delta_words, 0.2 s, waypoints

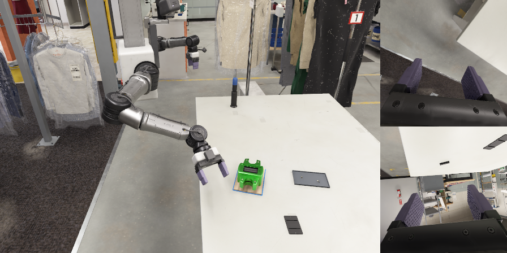R 72 703 827, 38 58 -72, 88 0 47, 80. L 3 656 1994, 0 100 0, 38 0 -92, 74. Base. Camera 878, -1 50 86, 100 3 0

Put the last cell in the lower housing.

R left 17 up 9 near 14 tipnear 5 ccw 26 tipright 4 L right 1 B500500500
